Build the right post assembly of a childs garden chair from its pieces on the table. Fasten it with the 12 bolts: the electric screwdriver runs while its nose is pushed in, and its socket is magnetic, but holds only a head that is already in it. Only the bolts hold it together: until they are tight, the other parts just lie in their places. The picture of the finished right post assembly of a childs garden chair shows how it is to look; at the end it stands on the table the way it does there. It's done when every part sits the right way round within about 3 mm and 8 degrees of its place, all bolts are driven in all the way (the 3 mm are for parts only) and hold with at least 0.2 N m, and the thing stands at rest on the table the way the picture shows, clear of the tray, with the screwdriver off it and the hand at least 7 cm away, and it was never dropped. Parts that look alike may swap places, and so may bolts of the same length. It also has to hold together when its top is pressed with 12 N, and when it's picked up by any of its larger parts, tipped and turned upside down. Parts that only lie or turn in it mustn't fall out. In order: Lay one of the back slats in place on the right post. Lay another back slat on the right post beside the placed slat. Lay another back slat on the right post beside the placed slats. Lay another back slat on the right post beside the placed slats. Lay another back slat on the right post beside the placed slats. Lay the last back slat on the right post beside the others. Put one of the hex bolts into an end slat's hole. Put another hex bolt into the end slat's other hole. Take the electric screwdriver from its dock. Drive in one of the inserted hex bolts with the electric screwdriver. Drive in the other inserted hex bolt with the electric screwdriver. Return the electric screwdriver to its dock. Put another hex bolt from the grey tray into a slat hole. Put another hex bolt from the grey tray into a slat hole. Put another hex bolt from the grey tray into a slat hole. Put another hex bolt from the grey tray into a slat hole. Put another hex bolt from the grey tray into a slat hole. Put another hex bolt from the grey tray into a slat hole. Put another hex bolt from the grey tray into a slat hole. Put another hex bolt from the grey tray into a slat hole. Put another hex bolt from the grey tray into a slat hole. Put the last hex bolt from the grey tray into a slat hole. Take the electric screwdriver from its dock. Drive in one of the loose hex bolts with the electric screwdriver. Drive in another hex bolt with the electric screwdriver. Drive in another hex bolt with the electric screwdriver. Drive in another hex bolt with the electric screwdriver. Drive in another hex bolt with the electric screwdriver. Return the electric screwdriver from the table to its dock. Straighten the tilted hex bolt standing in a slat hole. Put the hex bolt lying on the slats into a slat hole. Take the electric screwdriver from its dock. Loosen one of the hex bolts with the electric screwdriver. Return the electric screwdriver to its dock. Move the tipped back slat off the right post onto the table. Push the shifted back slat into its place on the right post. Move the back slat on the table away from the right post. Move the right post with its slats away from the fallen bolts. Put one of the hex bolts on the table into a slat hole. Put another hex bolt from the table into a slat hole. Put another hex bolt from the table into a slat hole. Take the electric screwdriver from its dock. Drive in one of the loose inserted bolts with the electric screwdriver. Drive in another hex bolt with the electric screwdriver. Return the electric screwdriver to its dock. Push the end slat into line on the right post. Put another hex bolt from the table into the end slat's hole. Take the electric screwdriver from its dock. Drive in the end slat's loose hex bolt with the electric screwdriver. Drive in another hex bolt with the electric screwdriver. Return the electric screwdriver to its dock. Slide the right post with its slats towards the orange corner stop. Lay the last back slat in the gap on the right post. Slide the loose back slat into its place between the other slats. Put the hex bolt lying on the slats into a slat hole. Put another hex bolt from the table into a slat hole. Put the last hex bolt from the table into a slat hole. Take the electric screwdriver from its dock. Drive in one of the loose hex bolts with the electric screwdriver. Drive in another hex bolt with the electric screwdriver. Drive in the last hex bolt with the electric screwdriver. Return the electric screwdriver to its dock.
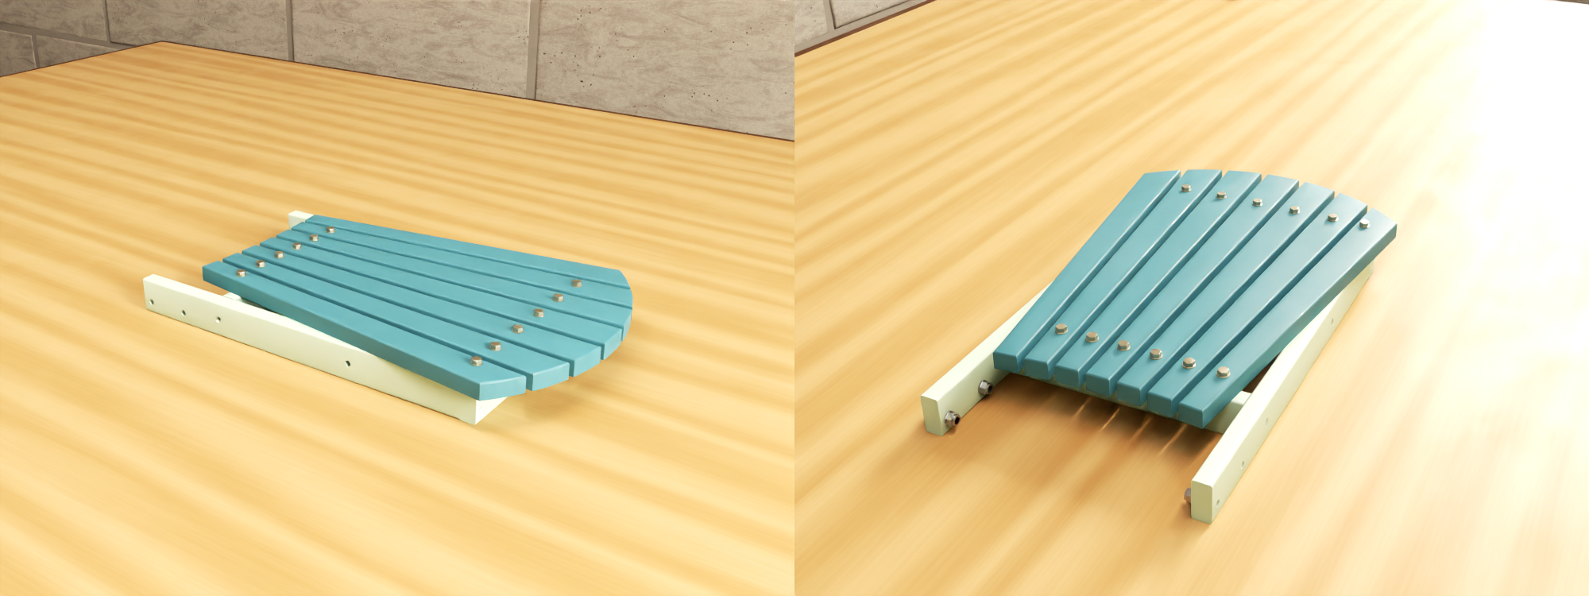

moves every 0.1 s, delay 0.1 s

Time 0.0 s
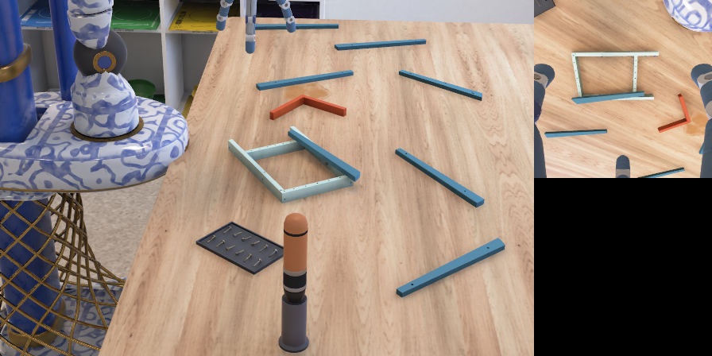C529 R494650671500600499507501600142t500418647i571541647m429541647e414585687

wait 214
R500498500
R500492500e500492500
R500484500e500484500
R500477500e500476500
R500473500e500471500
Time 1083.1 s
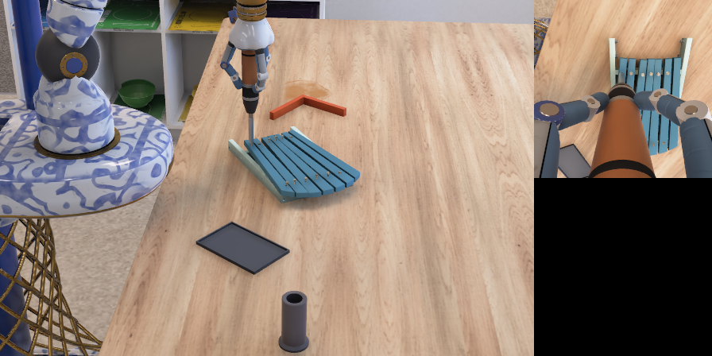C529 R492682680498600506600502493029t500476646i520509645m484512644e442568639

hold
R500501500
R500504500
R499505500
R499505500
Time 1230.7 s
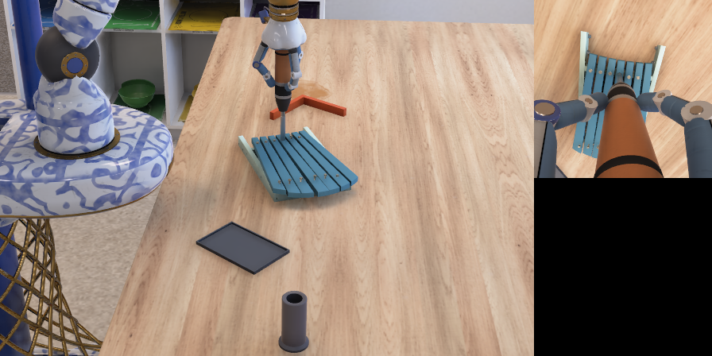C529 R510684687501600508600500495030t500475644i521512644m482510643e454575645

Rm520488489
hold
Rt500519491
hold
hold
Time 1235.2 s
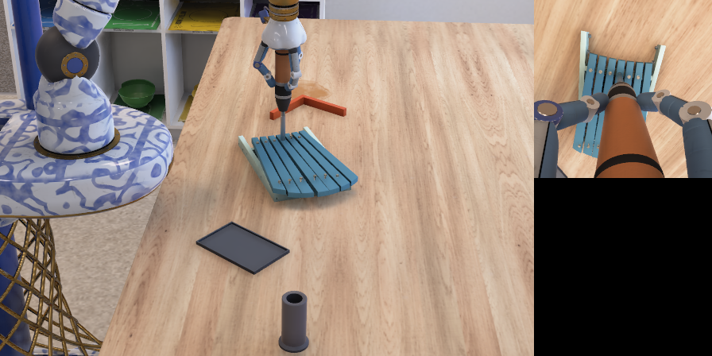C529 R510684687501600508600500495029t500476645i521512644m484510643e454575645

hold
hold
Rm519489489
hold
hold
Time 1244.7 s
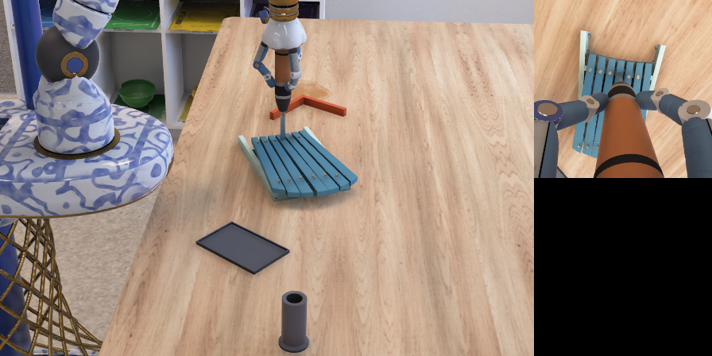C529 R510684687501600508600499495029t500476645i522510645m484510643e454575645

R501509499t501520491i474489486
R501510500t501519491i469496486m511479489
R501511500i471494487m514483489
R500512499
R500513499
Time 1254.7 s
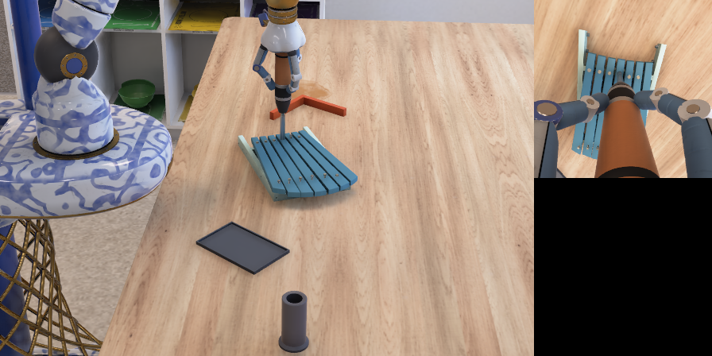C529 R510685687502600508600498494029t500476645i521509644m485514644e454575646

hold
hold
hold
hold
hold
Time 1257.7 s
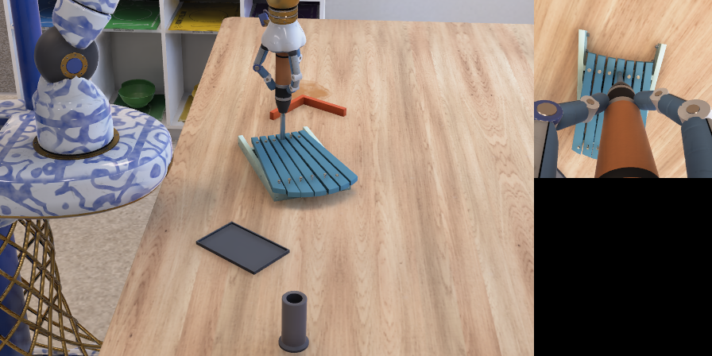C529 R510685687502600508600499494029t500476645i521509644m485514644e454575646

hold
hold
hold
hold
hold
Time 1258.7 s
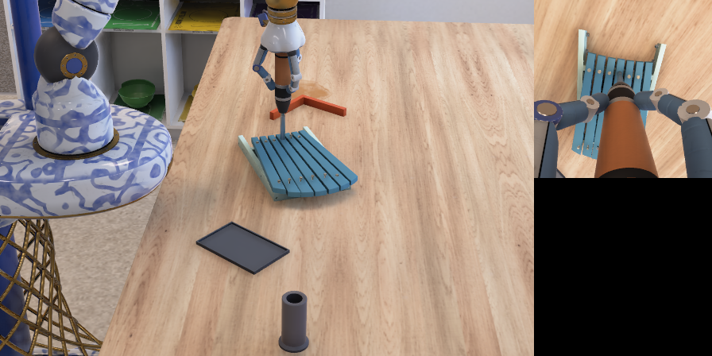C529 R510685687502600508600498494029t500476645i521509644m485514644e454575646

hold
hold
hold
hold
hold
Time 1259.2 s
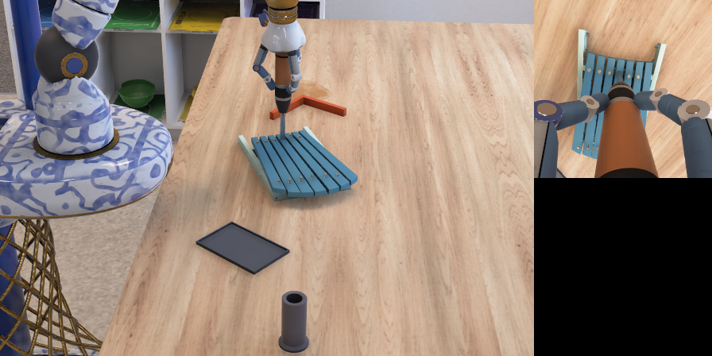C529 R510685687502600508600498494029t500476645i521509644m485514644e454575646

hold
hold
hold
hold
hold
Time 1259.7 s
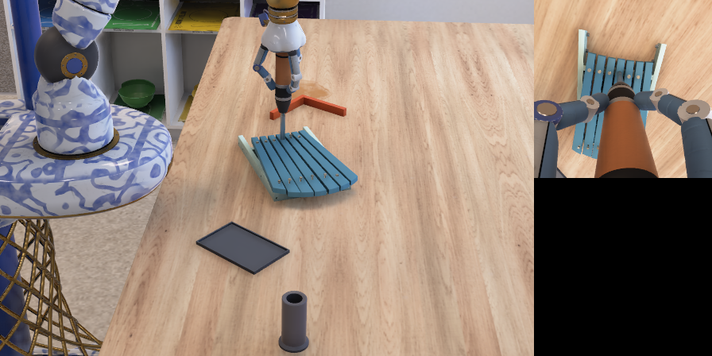C529 R510685687502600507600499494029t500476645i521509644m485514644e454575646

hold
hold
hold
hold
hold
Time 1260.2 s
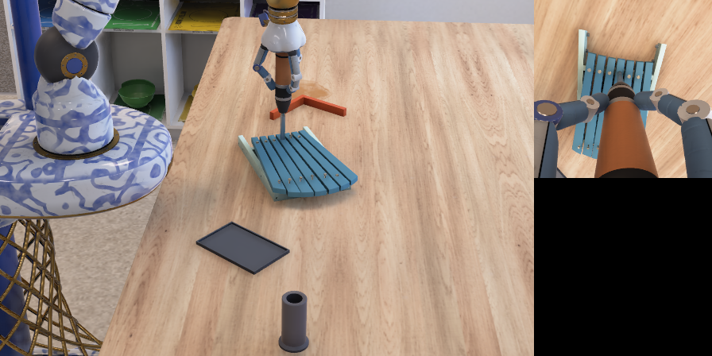C529 R510685687502600507600498494029t500476645i521509644m485514644e454575646

hold
hold
hold
hold
hold
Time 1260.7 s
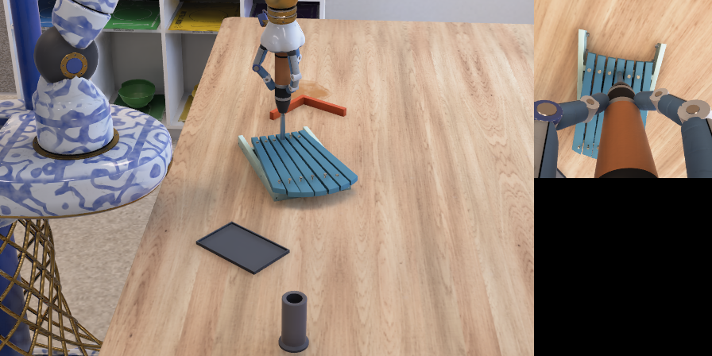C529 R509685687503600507600498494029t500476645i521509644m485514644e454575646

hold
hold
hold
hold
hold
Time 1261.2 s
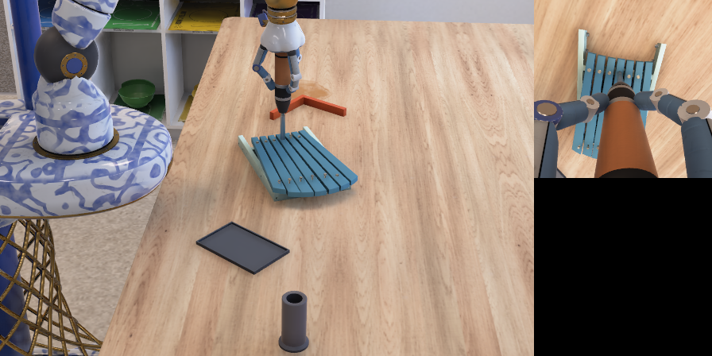C529 R509685687503600507600498494029t500476645i521509644m485514644e454575646

hold
hold
hold
hold
hold
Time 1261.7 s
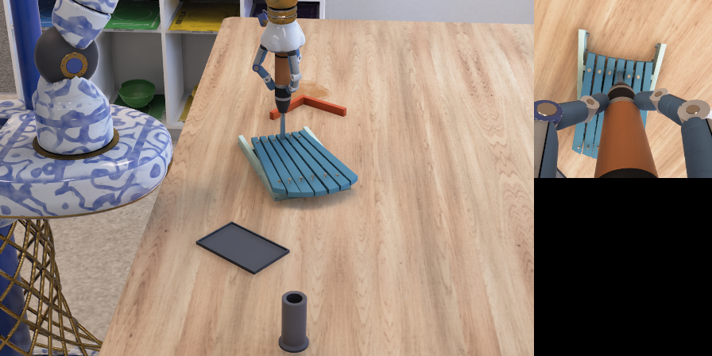C529 R509685687503600507600498494029t500476645i521509644m485514644e454575646

hold
hold
hold
hold
hold
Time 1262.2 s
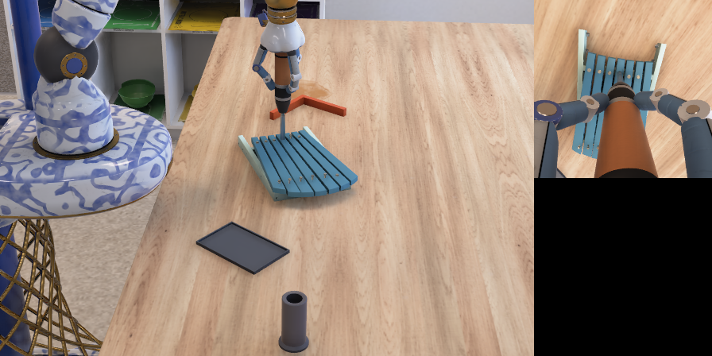C529 R509685687503600507600498494029t500476645i521509644m485514644e454575646

hold
hold
hold
hold
hold
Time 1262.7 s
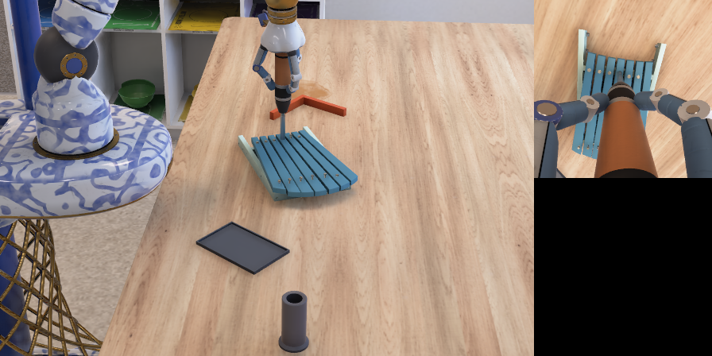C529 R510685687502600508600498494029t500476645i521509644m485514644e454575646

hold
hold
hold
hold
hold
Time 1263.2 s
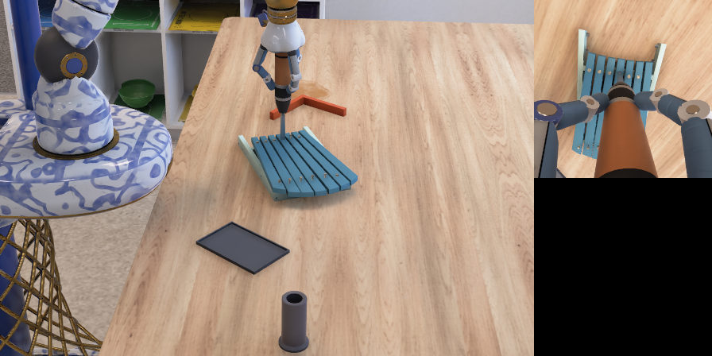C529 R509685687503600508600498494029t500476645i521509644m485514644e454575646

hold
hold
hold
hold
hold
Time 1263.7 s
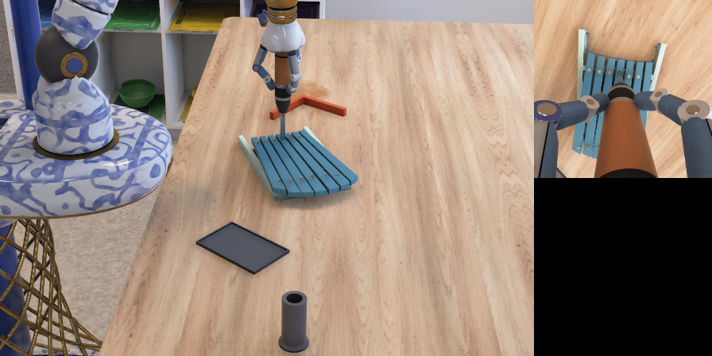C529 R509685687503600507600498494029t500476645i521509644m485514644e454575646

hold
hold
hold
hold
hold
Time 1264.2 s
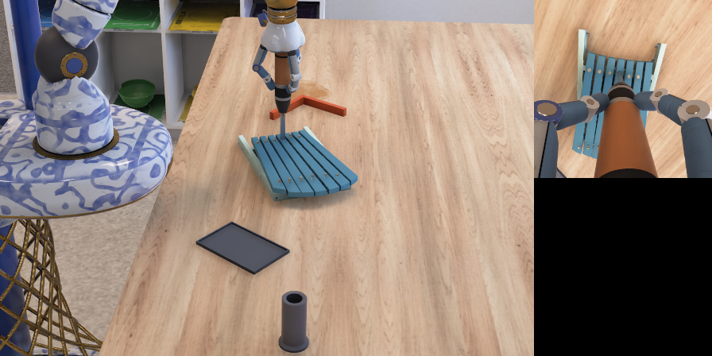C529 R509685687503600507600498494029t500476645i521509644m485514644e454575646

hold
hold
hold
hold
hold
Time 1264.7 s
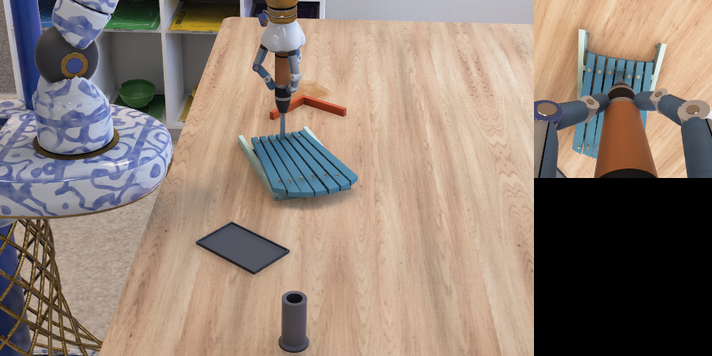C529 R510685688502600507600498494029t500476645i521509644m485514644e454575646

hold
hold
hold
hold
hold
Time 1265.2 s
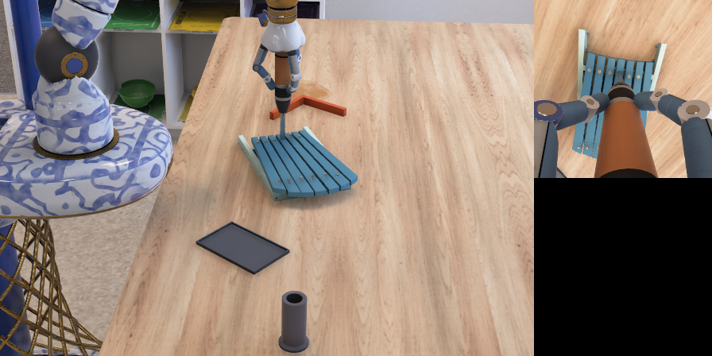C529 R510685688502600507600498494029t500476645i521509644m485514644e454575646

hold
hold
hold
hold
hold
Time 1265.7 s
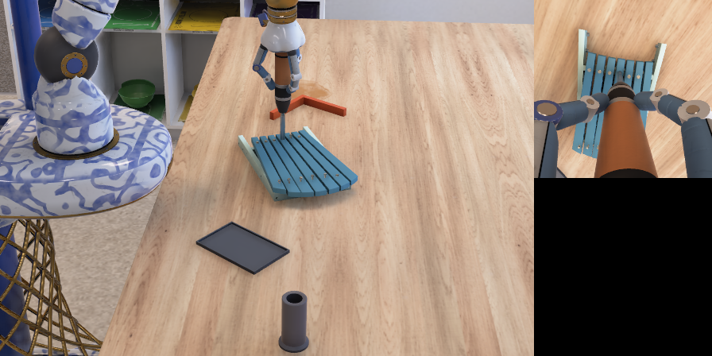C529 R510685688502600507600498494029t500476645i521509644m485514644e454575646

hold
hold
hold
hold
hold
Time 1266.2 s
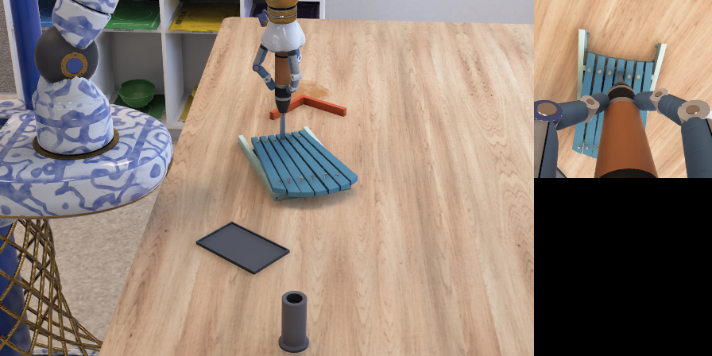C529 R510685688502600507600498494029t500476645i520509644m485514644e454575646

hold
hold
hold
hold
hold
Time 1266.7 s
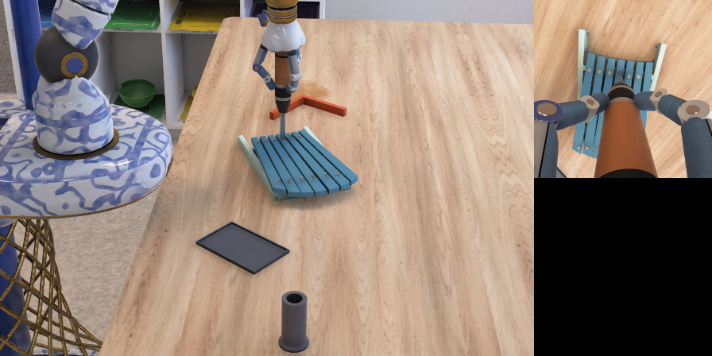C529 R510685688502600507600498494029t500476645i520509644m485514644e454575646

hold
hold
hold
hold
hold
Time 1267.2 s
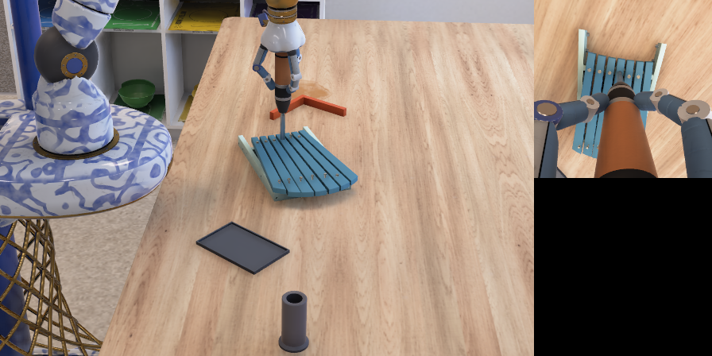C529 R510685688502600507600498494029t500476645i520509644m485514644e454575646

hold
hold
hold
hold
hold
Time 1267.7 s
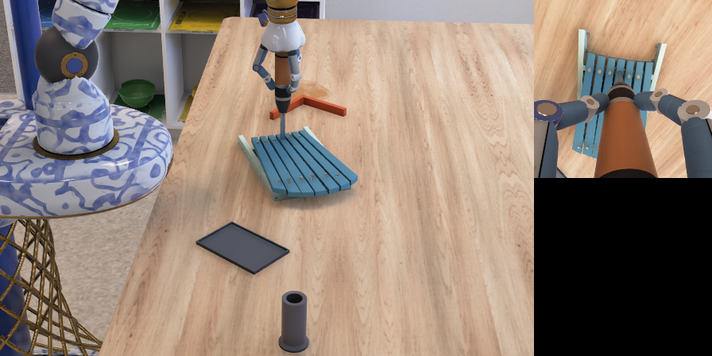C529 R510685688502600507600498494029t500476645i520509644m485514644e454575646

hold
hold
hold
hold
hold
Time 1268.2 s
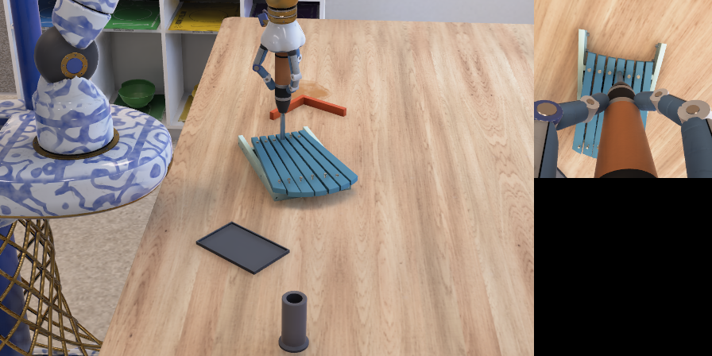C529 R510685688502600507600498494029t500476645i520509644m485514644e454575646

hold
hold
hold
hold
hold
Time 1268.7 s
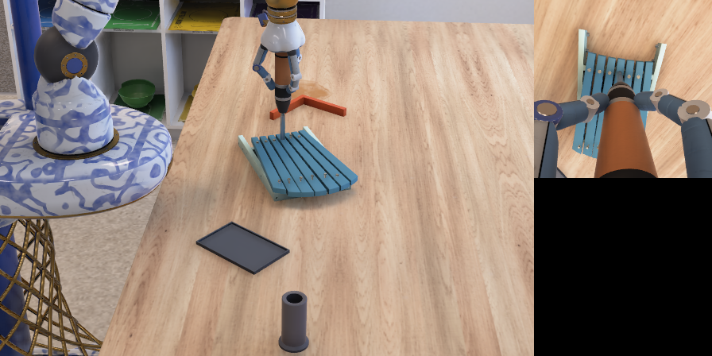C529 R510685688502600507600498494029t500476645i520509644m485514644e454575646

hold
hold
hold
hold
hold
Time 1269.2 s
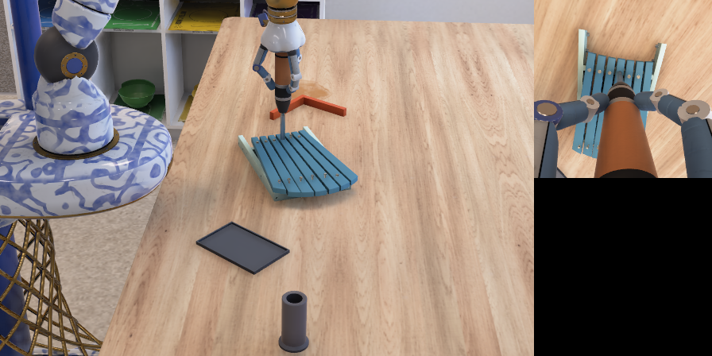C529 R510685688502600507600498494029t500476645i520509644m485514644e454575646

hold
hold
R499514503497500500500
R500514502498500501500
R500514502498500501500
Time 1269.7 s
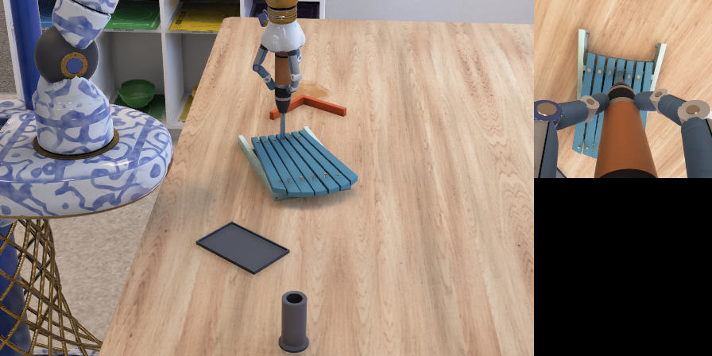C529 R509685687503600508600498494029t500476645i520509644m485514644e454575646

R500514502499500501500
R500514501
R500514501499500501500
hold
hold
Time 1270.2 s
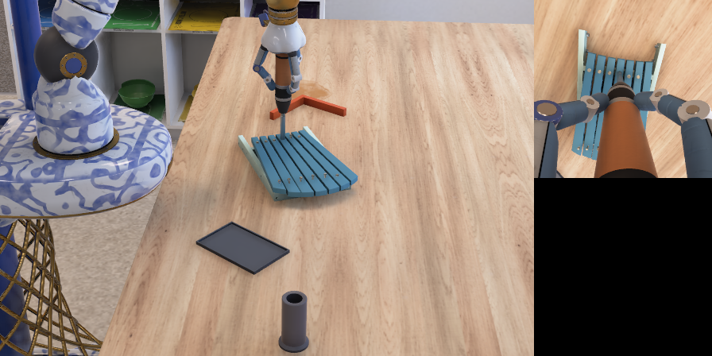C529 R510685687502600509600499494029t500476645i520509644m485514644e454575645

hold
hold
hold
hold
hold
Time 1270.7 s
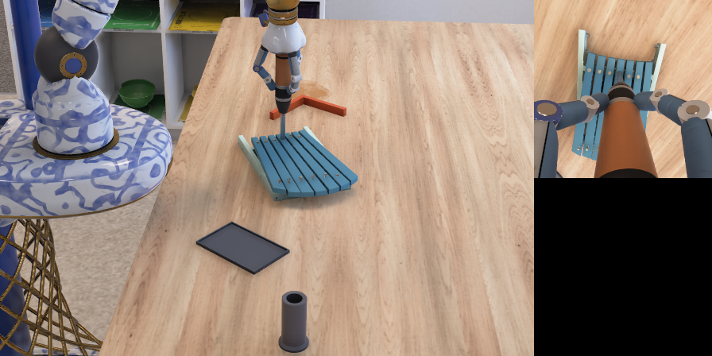C529 R510685687502600509600499494029t500476645i520509644m485514644e454575645

hold
hold
hold
hold
hold
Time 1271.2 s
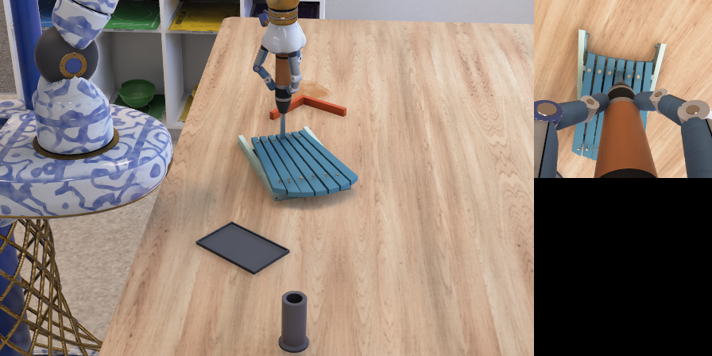C529 R510685687502600509600499494029t500476645i520509644m485514644e454575645

hold
hold
R500514501499500501500
hold
R501514500500499501500
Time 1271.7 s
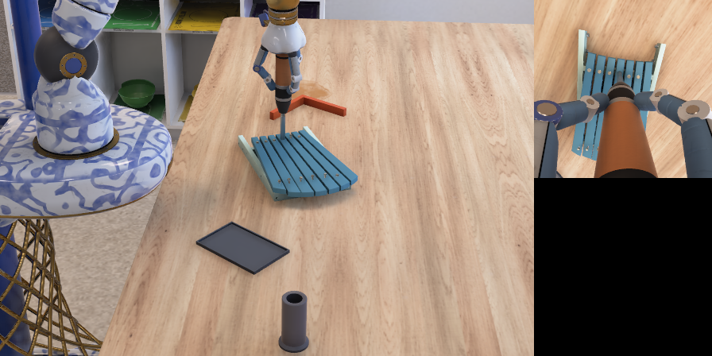C529 R510685687502600510600499494029t500476645i520509644m485514644e454575645

R500514499
R500514500500500501500
hold
hold
hold
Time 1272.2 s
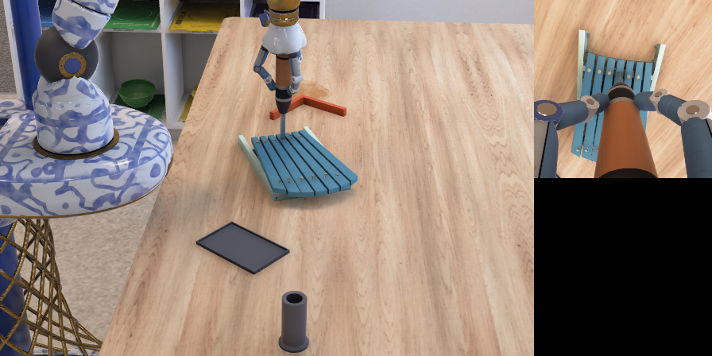C529 R510686686501599511600499494029t500476645i520509644m485514644e455575644

hold
hold
hold
hold
hold
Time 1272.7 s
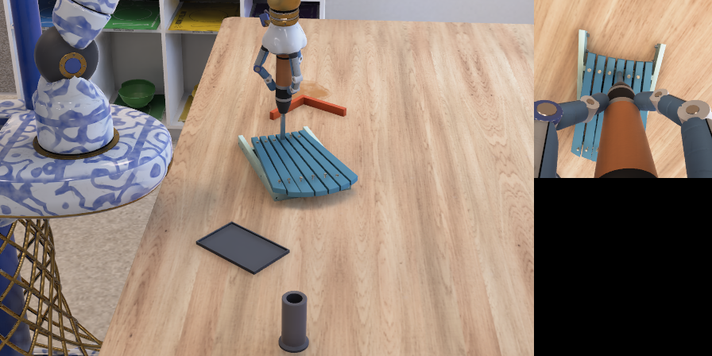C529 R510686686501599511600499494029t500476645i520509644m485514644e455575644

hold
hold
hold
R500514500
R500514500500500501500
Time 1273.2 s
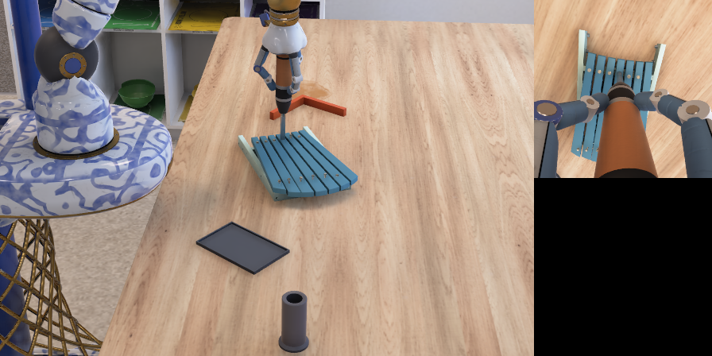C529 R510686686501599511600500494029t500476645i520509644m485514644e455575644

R500514499
R500514499501500501500
R500514499
hold
hold
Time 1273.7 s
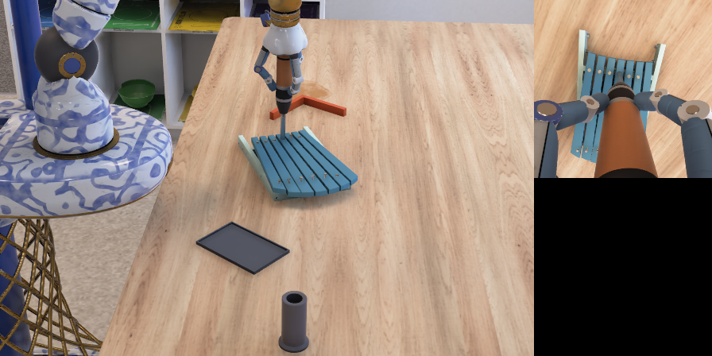C529 R510686686500599512600500495029t500476645i520509644m485514644e455575643

hold
hold
hold
hold
hold
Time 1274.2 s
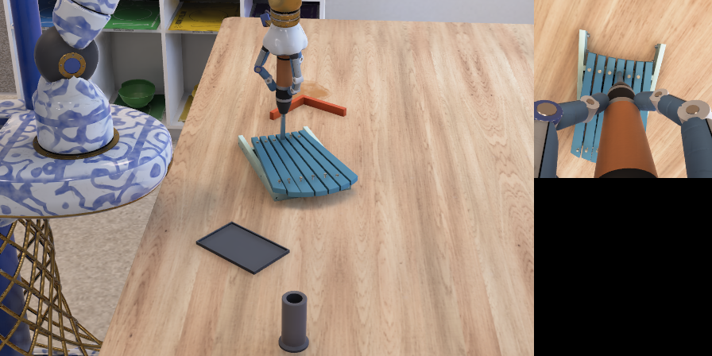C529 R510686686500599512600500495029t500476645i520509644m485514644e455575643

hold
hold
hold
hold
hold
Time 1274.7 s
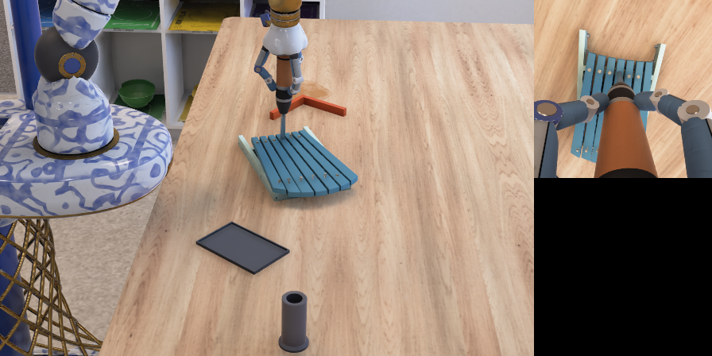C529 R510686686500599512600500495029t500476645i520509644m485514644e455575643

hold
hold
hold
hold
hold
